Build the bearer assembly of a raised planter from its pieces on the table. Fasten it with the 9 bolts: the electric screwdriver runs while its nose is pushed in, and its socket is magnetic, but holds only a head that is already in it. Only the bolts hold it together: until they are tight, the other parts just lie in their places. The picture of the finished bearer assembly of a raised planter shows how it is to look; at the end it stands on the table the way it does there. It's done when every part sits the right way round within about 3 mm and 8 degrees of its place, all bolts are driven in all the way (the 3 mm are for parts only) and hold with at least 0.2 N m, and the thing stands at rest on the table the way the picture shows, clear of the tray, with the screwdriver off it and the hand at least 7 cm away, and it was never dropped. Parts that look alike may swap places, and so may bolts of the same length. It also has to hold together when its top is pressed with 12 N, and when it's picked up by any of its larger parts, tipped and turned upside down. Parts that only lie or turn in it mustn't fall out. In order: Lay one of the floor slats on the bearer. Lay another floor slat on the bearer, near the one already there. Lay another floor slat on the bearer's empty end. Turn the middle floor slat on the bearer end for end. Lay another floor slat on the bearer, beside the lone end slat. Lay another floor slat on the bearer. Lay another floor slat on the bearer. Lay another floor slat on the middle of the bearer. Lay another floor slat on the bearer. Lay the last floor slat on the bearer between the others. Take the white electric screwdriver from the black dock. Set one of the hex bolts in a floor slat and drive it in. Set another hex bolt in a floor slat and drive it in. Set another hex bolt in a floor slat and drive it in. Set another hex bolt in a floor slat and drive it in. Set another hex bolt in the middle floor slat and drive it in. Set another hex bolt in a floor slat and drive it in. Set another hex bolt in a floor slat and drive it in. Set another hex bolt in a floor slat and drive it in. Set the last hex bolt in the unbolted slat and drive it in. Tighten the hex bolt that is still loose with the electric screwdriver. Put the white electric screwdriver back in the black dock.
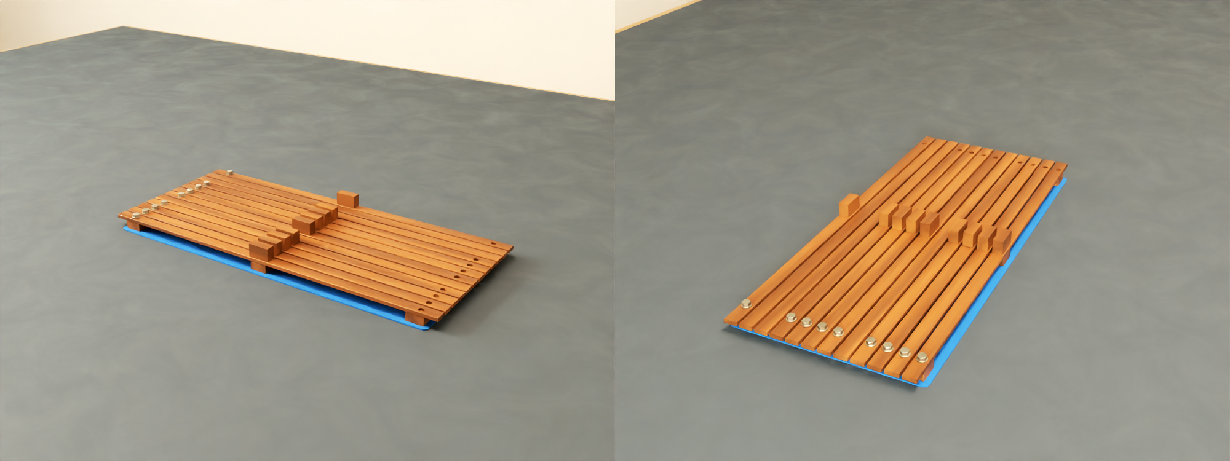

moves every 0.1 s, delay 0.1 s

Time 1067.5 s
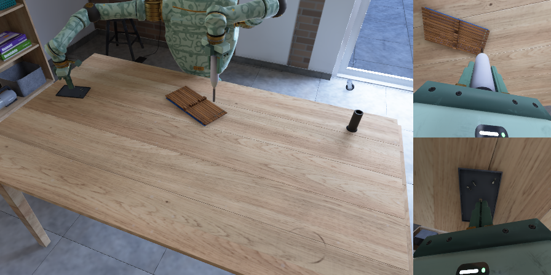C542 R330726589505600505523504403002e354654651 L508669539500600501572501431036e569617578

R525499495503482495500
R525498496503482496500
R524498496503482496500
R524499496503482495500
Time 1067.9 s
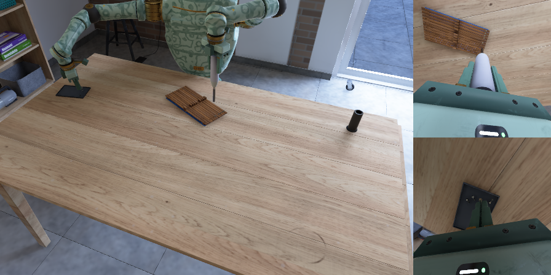C542 R341726587509599512549506413002e354654648 L508669539500600501572501431036e569617578

R524500496503482495500
R524499496503482496500
R524499496503482496500
R524498496503482496500e504496486
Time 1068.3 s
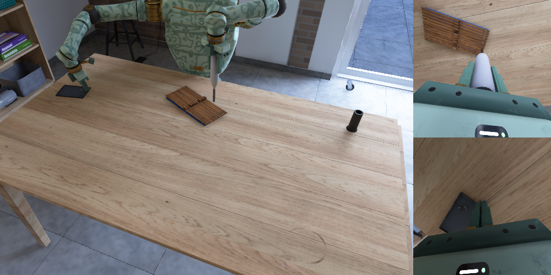C542 R351726585511598519570506429002e355654644 L508669539500600501572501431036e569617578

R523498496504482496500
R523498496504482497500
R523500496504482497500
R523499496504482497500
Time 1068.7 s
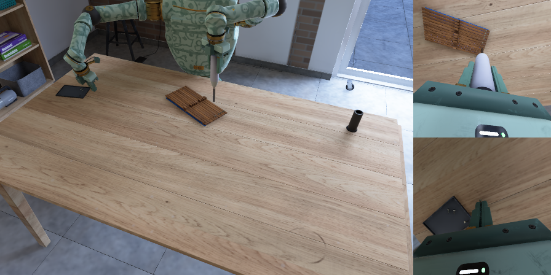C542 R361726584510596528587505451002e358653637 L508669539500600501572501431036e569616578

R523499496504482498500
R523499496505482499500
R523499496505482499500
R523499496505482499500
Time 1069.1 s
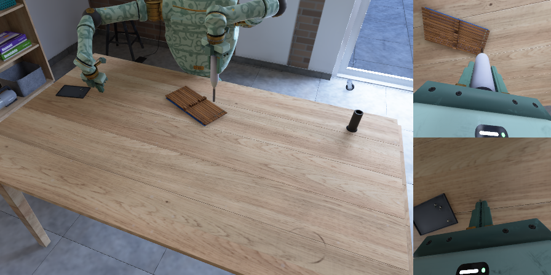C542 R371726582503593536597506477002e361653630 L508669539500600501572501431036e569616578

R522499497505482499500
R522499497505482499500
R522498496505482500500
R521498496505482501500
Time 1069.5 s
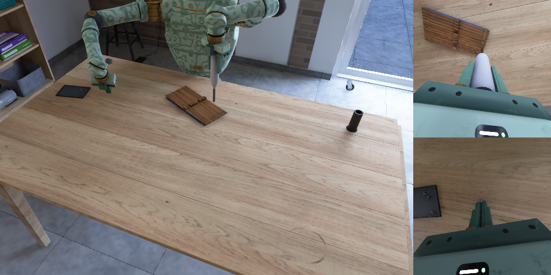C542 R380725580494590543600505504002e365653622 L508669539500600501572501431036e569616578

R521499495505483501500
R522499495505483501500
R522499495505482501500
R521498494505482502500
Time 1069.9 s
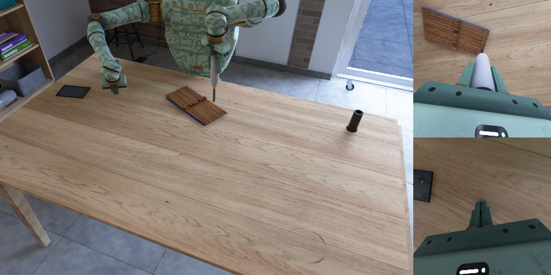C542 R391725577479586546594505534002e372653613 L508669539500600501572501431036e569616578

R521498494505482502500
R521498493504482502500
R521499494504482502500
R522499494504482502500
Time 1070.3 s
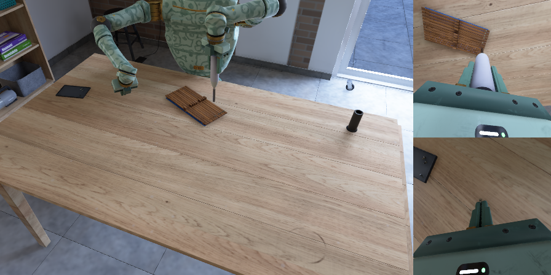C542 R399725575466583545583505555002e380653605 L508669539500600501572501431036e569616578

R522499493503482503500
R521498493503482503500
R521498493503482503500
R522499493503481504500
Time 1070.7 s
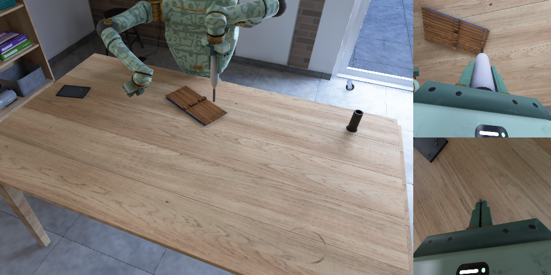C542 R408724572451578538566505575002e389653598 L509669539500600501572501431036e569616578

R522499493502482504500
R521498493502482504500
R521498493502482504500
R522499492502482505500
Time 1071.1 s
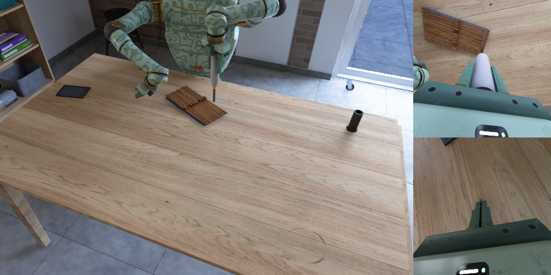C542 R417724568437574525542505590002e399653592 L508669539500600501572501431036e569616578

R522499492501482505500
R522498492501482505500
R522498492501482505500
R522498491500482505500
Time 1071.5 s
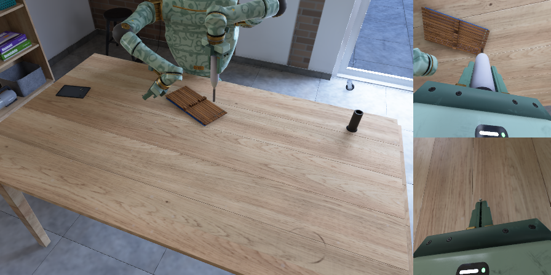C542 R427724565427568509517505598002e410654589 L508669539500600501572501431036e569616578

R523499491500482505500e524498493
R523499491500482505500
R523498491500482505500
R523497491499482505500
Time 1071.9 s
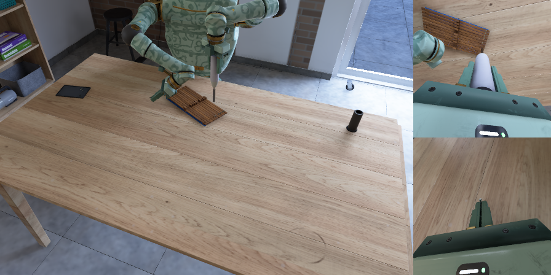C542 R436723560423562489489505599002e420654586 L509669539500600501572501431036e569616578

R524498492499481505500
R524498491498481504500e519500498
R524498491498482504500
R525498491498482504500
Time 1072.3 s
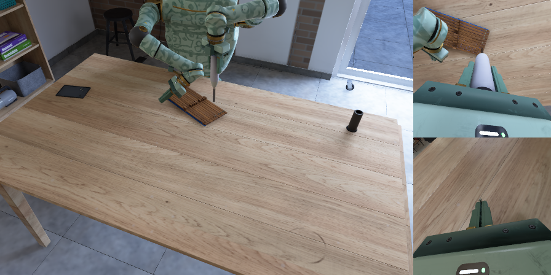C542 R447723556425556466462505593002e428654585 L509669539500600501572501431036e569616578

R526499491498481504500
R526499491497481504500
R526498491497482504500e512505500
R526498491496482504500
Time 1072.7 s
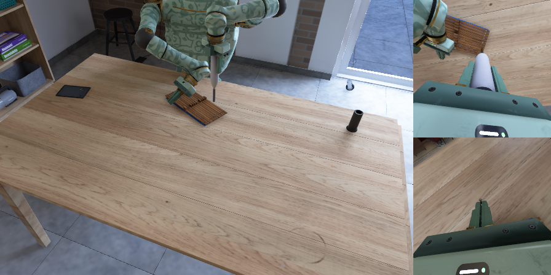C542 R458722552433550445439505579002e433658585 L508669539500600501572501431036e569616578

R526498491496482503500
R526498492496481503500
R526497492496481503500
R527498492495482503500
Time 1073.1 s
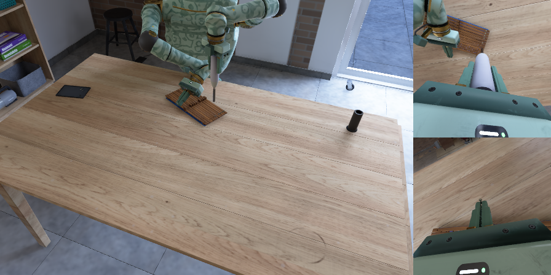C542 R469722548448544427420505559002e435662586 L508669539500600501572501431036e569616578

R527499492495482502500
R527499492495481502500e498511501
R527498493495481502500
R528498493495481502500
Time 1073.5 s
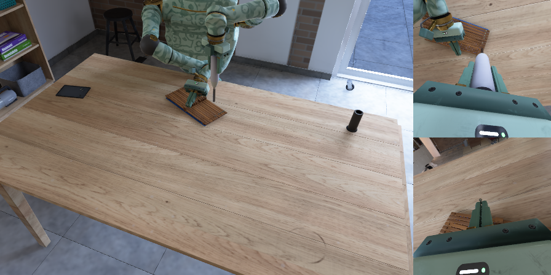C542 R482721544471535411406505533002e435666586 L508669539500600501572501431036e569617578

R528498493495481502500e504495500
R527498494495482501500e499502500
R527498494495482501500e496505501
R527498493495481502500e498501500
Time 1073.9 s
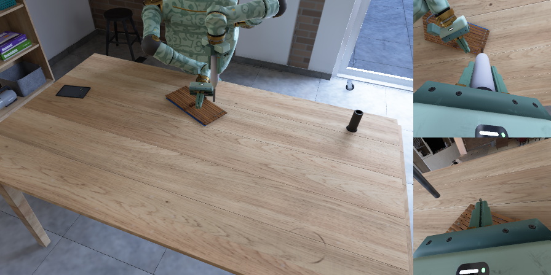C542 R493720542492529405401504510002e436667586 L509669539500600501572501431036e569617578

R527498494495481502500e498499500
R527499495496482502500e496502500
R523499496496484501500e495503500
R517499497497487501500e496502500
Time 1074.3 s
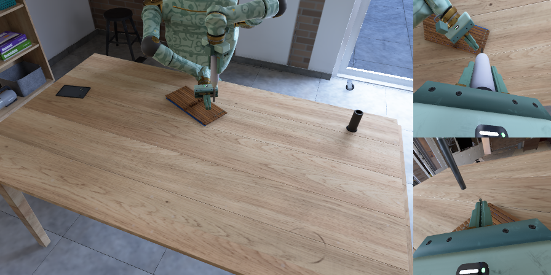C542 R505720539516522404401500484002e436667586 L509669539500600501572501431036e569617578

R509499499
R502499500499498500500
hold
R499500500500500500500
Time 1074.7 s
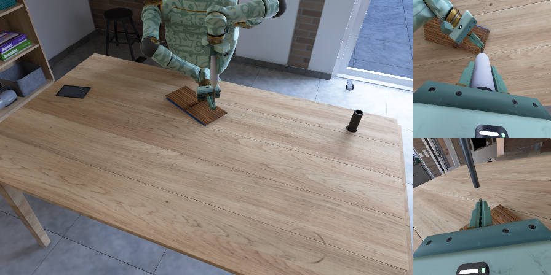C542 R509720539525520405403499475002e435668587 L509669539500600501572501431036e569617578

hold
hold
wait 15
L500500501
L500505501
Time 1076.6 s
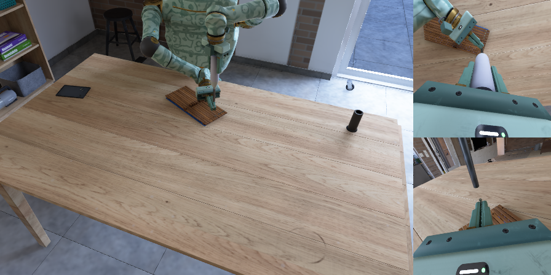C542 R508720539525520405403499475002e435668587 L509669539500600501572501431036e569617578

L500509501
L500510502
L500509502
L500507501
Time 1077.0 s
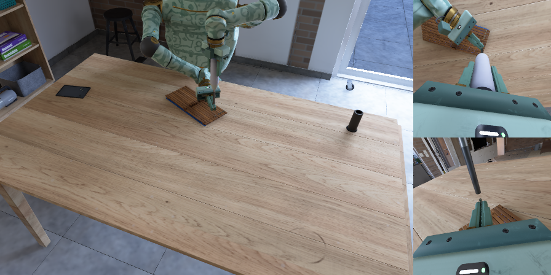C542 R508720539525520405403499475002e435668587 L508674540500600501572501431036e570619577

R500498501 L500505501
L500503501
L500500501500503500500
L500500500500510500500
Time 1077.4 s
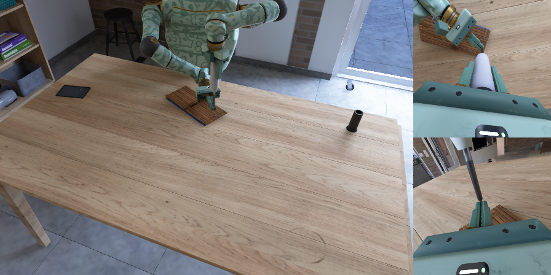C542 R508720539525521405403499475002e435667586 L508676540500600501572501431036e570620576

L501500500500517500500
L502500501500520500500
L501500502500520500500
L500499503500520499500
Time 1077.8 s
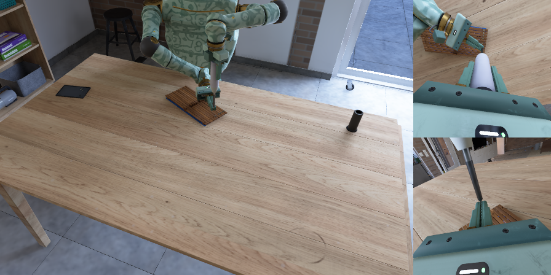C542 R509720539525521405403499475001e435667586 L509676539499600501550501413036e571623575

L499500503500519499500
L499500502500519500500
L499500501501520500500
L499499500501520500500
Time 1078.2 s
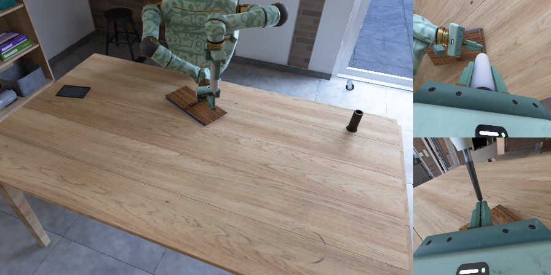C542 R508720539525521405403499475002e435667586 L509676540500600501523501403036e571626574

L499499500500519500500
L500499500500519500500
L502500500500519500500
L502500501500520500500
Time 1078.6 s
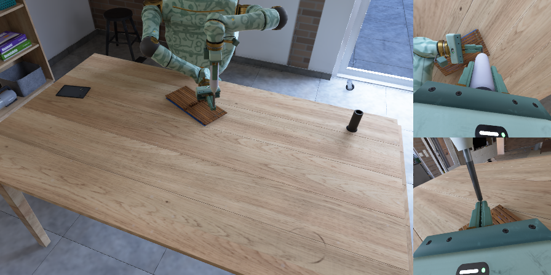C542 R508720539525521405403499475002e435667586 L509676539500600501494501400036e572629573

L501500502500520500500
L500499503500519500500
L499499503500519499500
L499498502500520499500
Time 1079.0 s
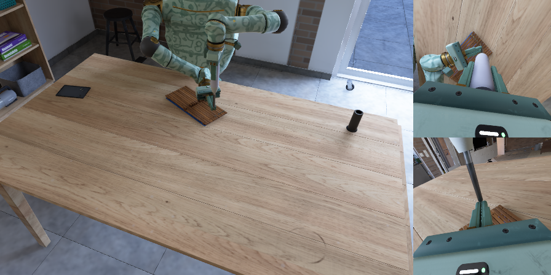C542 R508720539525520405403499475001e435667586 L509676539500600500465500406036e572632572

L499498501501520500500
L500499500501519500500
L500499501500516500500
L500498501500509500500
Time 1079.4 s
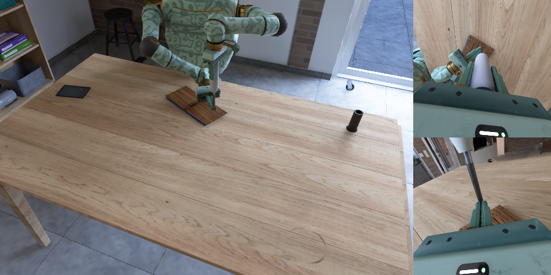C542 R508720539525520405403499475002e435667586 L509676539501600500443501418036e572635571

hold
hold
hold
hold
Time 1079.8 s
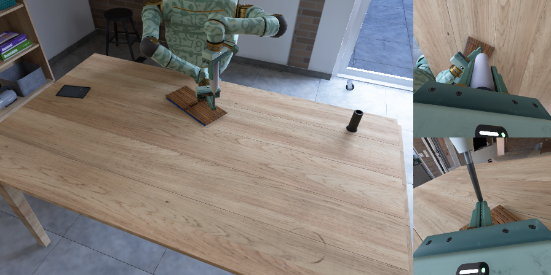C542 R508720539525520405403499475001e435667586 L509676539501600500439501421036e572635571

hold
hold
hold
hold
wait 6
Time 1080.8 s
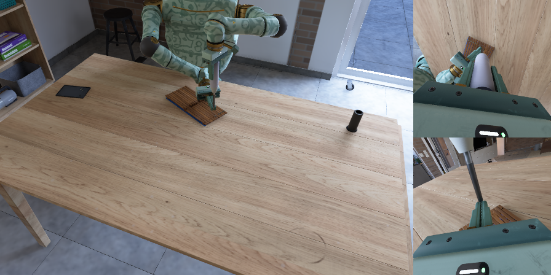C542 R508720539525520405403499475001e435667586 L509676539501600500439501421036e572635571

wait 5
R500500501500500500514
R500500501500500500508
hold
hold
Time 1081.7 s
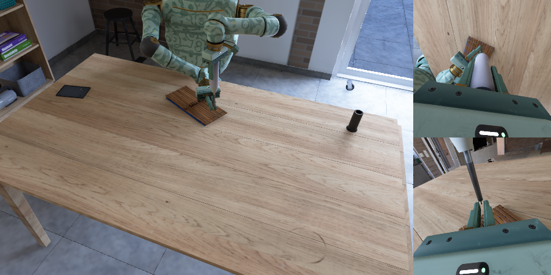C542 R508720539525520405403499475009e435668587 L509676539501600501439501421036e572635571

R499499502
R498499508
R496500514502500500500
R493503515507500501500
R491505512512500503500
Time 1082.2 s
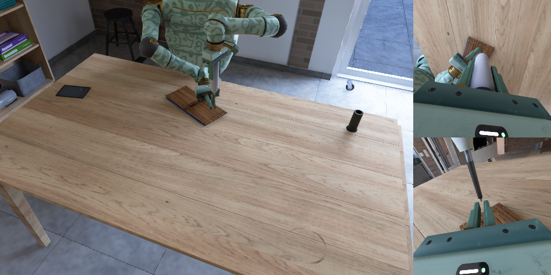C542 R507720543525525406403500475009e432668586 L509676539501600501439501421036e572635571

R490507508515500504500
R490508506516500504500 L500500501
R490508506517500504500 L500504501
R490508506517500504500 L500508501
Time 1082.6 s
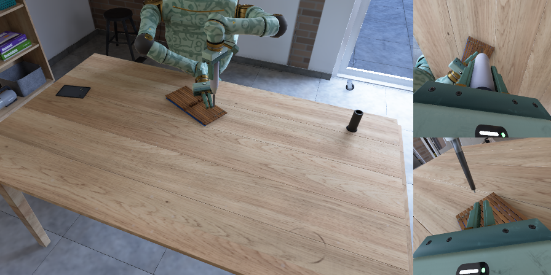C542 R503724546523544413403500474009e428661586 L509677539501600500439501421036e572636571

R490508506517500504500 L500511501
R492508505514500504500 L500514501
R495509504508500502500 L500514501
R498507502 L500513501
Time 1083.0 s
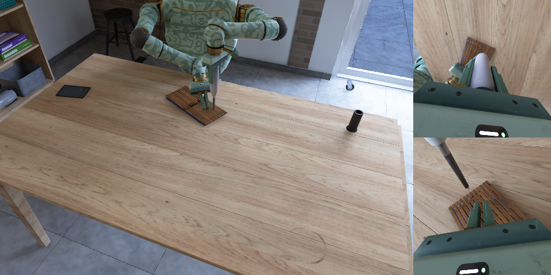C542 R499727548520563425403500474009e425656586 L509683539501600500439501421036e573640570

R499504501 L500510501
L500507501
L500503501
hold
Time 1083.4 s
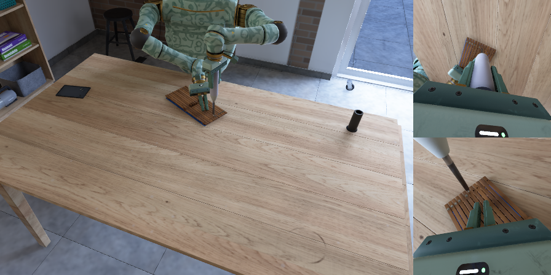C542 R499729548520564425403500474009e425657586 L509688539501600500439501421036e573642570

hold
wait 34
L500499501
L500501501
L500502501
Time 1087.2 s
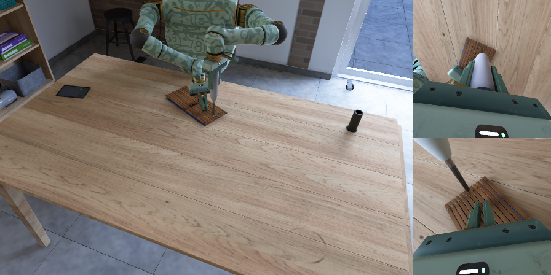C542 R499729548520564425403500474009e425657586 L509688539501600500439501421036e573643570

L501501501
L501500500
L500500500
L500500501
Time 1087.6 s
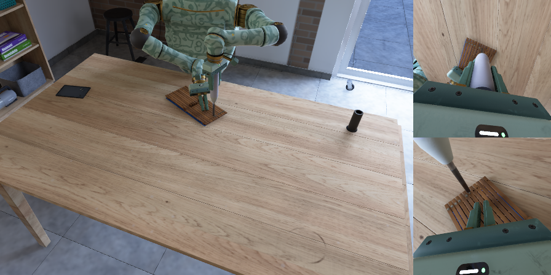C542 R499729548520564425403500474009e425657586 L509690539501600501439501421036e573643570

L500500501
L500500501
L500500501
L500500501
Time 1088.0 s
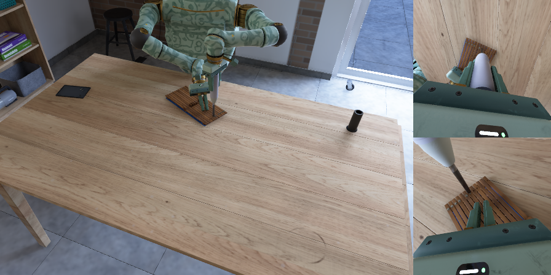C542 R499729548520564425403500474009e425657586 L509691539501600500439501421036e573644570

hold
L500499501
L500500501
hold
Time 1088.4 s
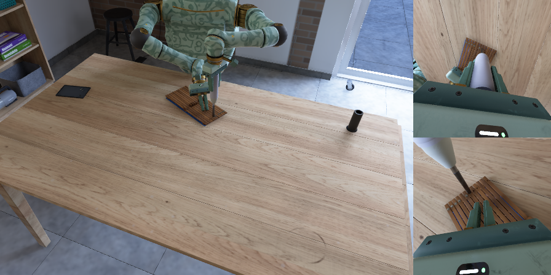C542 R499729548520564425403500474009e425657586 L509691539501600500439501421036e573644570

L500498501
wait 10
L500499501
L500500501
L500501501
hold
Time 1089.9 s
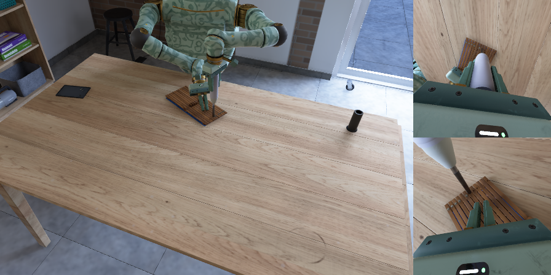C542 R499729548520564425403500474009e425657586 L509691539501600500439501421036e573644570

hold
hold
L500501501
hold
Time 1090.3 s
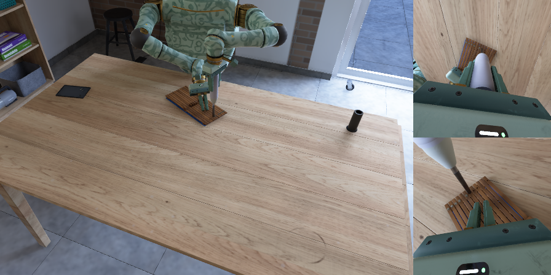C542 R499729548520564425403500474009e425657586 L509691539501600500439501421036e573644570

hold
L500501500
hold
hold
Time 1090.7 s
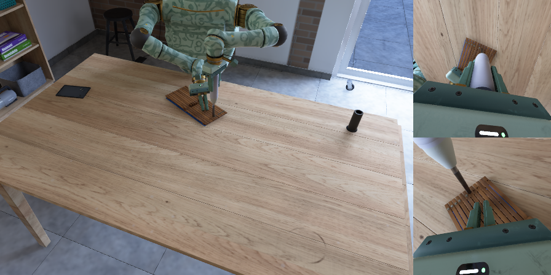C542 R499729548520564425403500474009e425657586 L509691539501600500439501421036e573644570

L500502501
hold
hold
hold
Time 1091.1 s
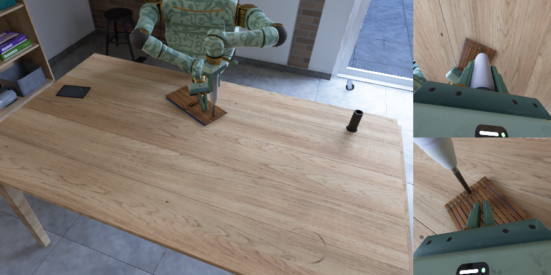C542 R499729548520564425403500474009e425657586 L509691539501600500439501421036e573644570

hold
hold
L500502500
hold
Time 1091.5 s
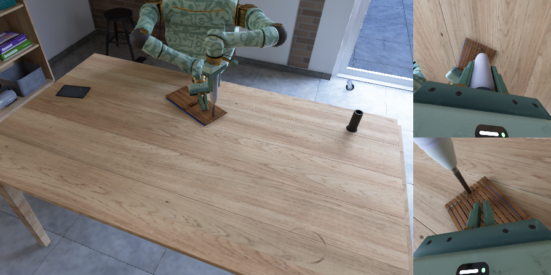C542 R499729548520564425403500474009e425657586 L509691539501600500439501421036e573644570

hold
L500502501
hold
hold
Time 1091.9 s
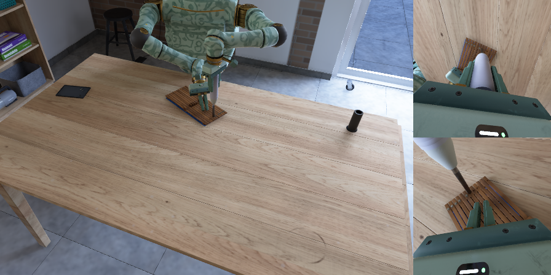C542 R499729548520564425403500474009e425657586 L509692539501600500439501421036e573645570

hold
L500502500
hold
hold
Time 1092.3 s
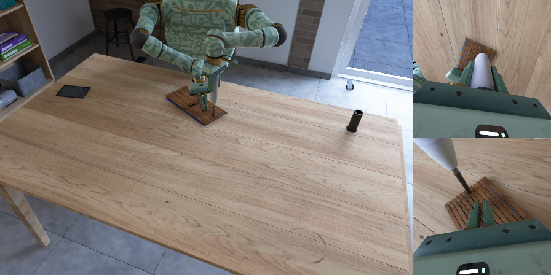C542 R499729548520564425403500474009e425657586 L509692539501600501439501421036e573645570

L500502501
L501503501
hold
hold
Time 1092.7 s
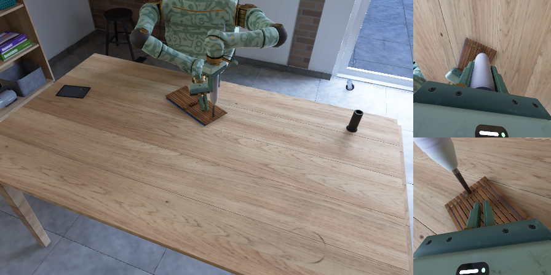C542 R499729548520564425403500474009e425657586 L509692539501600500439500421036e573645570

L500502500
hold
hold
hold
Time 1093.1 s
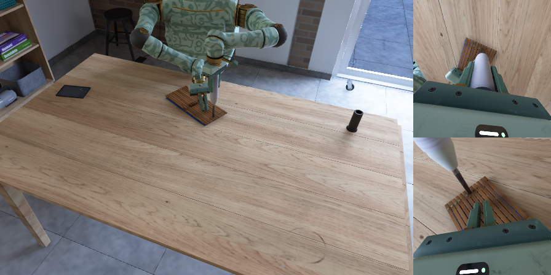C542 R499729548520564425403500474009e425657586 L509692539501600500439501421036e573645570

hold
L500503501
hold
hold
